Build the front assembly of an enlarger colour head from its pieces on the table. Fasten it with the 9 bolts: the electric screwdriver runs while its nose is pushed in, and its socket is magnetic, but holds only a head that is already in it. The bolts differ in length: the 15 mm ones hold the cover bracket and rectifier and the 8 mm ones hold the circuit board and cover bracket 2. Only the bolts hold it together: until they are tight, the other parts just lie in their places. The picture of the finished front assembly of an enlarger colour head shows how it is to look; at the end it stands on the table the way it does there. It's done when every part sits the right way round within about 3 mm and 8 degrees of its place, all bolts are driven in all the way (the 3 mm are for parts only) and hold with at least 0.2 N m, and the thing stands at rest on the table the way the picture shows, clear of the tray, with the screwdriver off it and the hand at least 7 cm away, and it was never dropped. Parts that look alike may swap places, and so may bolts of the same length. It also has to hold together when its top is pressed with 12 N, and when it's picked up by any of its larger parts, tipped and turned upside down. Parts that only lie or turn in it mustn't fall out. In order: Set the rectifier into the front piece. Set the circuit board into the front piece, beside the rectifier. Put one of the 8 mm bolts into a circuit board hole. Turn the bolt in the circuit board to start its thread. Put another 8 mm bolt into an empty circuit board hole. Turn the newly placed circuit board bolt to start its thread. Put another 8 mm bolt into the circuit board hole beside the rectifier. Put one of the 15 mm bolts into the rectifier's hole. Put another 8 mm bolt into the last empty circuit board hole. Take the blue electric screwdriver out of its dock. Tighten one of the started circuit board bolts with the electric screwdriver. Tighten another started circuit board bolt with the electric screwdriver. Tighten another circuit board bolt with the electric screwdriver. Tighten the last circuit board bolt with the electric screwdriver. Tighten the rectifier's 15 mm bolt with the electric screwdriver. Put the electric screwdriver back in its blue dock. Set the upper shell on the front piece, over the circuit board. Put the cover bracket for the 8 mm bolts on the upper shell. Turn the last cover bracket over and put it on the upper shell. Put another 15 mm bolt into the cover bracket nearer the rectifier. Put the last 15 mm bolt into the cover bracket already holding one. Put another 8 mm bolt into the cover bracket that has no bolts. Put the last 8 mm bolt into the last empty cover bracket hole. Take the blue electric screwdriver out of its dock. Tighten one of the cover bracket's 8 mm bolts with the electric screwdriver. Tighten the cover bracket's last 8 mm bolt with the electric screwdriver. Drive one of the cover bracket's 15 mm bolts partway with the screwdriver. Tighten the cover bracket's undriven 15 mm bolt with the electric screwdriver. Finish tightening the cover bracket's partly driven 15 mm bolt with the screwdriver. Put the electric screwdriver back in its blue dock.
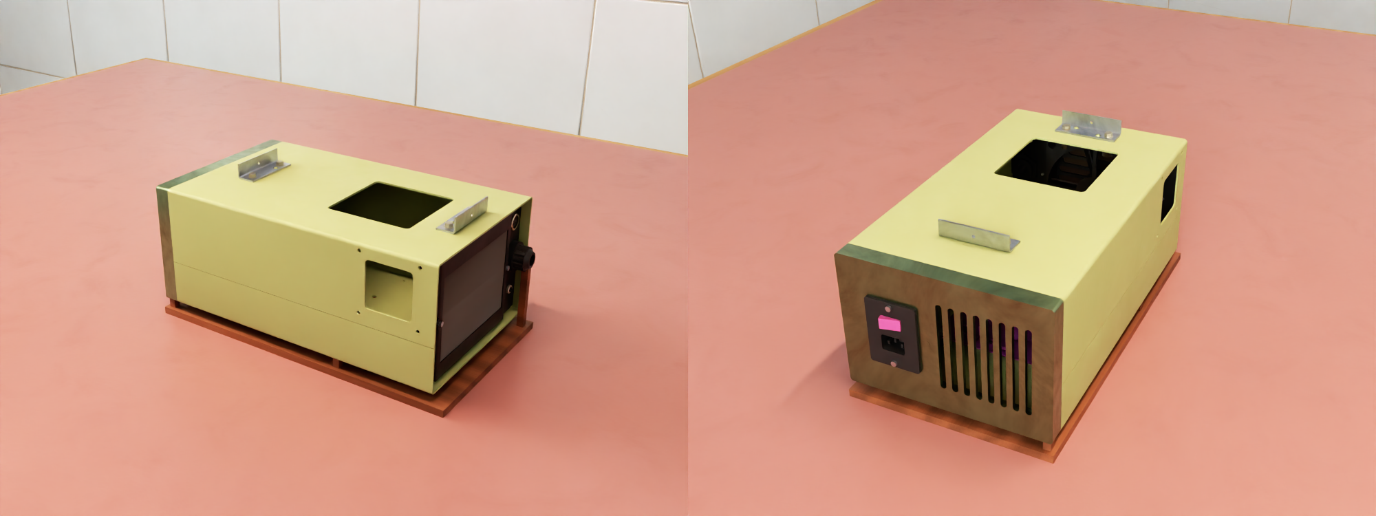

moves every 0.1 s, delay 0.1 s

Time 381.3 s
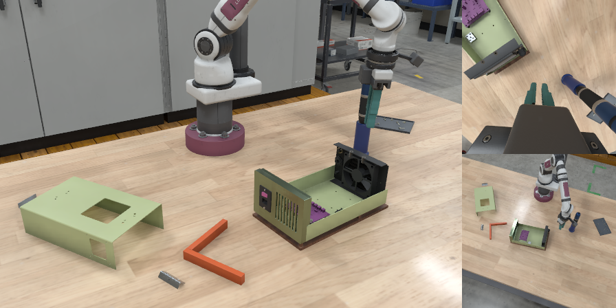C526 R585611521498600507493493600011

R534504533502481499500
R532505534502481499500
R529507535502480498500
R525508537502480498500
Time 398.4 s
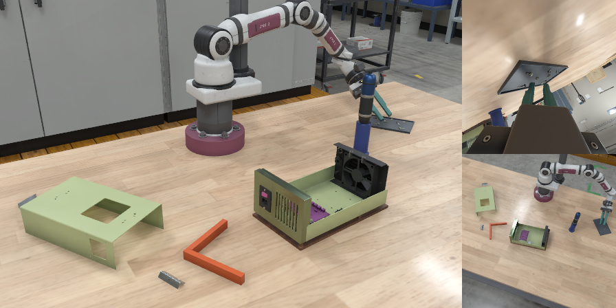C526 R621639601549554432585454524017

R500499501487487507500
R501499501487487507500
R501499501487487507500
R500500501487487507500
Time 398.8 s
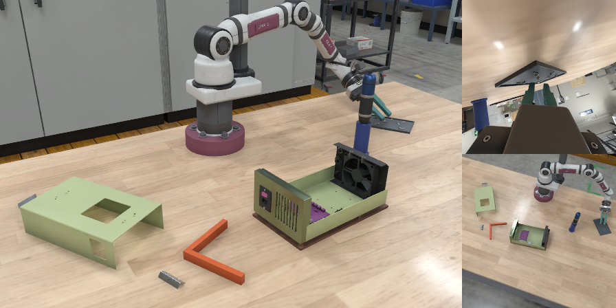C526 R621639601556547432583469547017

R500500501487487506500
R500500501487487506500
R500499501487488507500
R500499502487489507500
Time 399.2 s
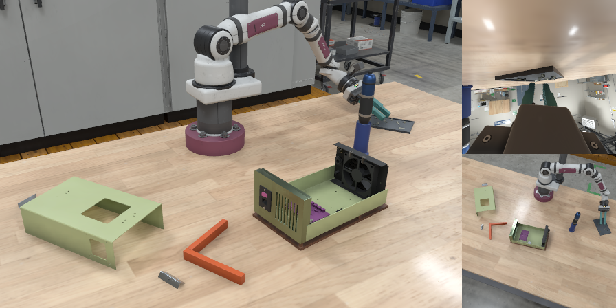C526 R621639602565540435574487566017

R500500501489491505500
R500500500492493503500
R500500500496497502500
R500499501499499501500
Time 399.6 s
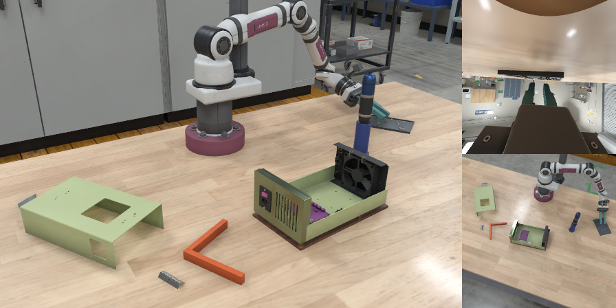C526 R621639602569536437567499574017

R500500500
hold
hold
hold
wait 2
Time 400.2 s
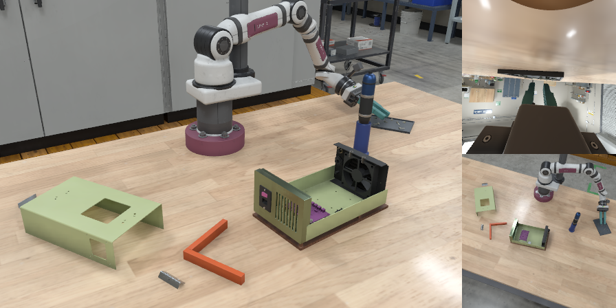C526 R621639602569536437568499574017

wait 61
R500502500
R500504500
R500506501500501500500
R501507501
R501507501500501501500
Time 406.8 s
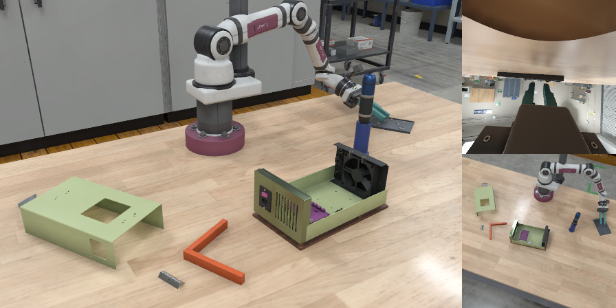C526 R621641602568536437568499573017

R501505500
R500503500
hold
hold
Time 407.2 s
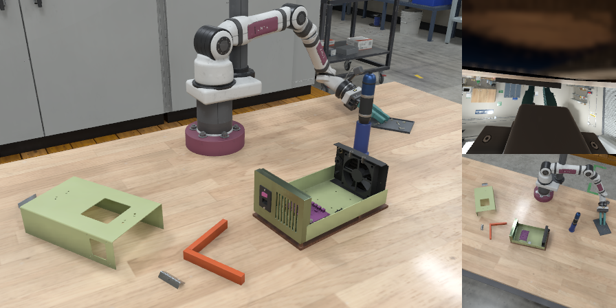C526 R621643602568537436569500573017

hold
hold
hold
hold
R500502500
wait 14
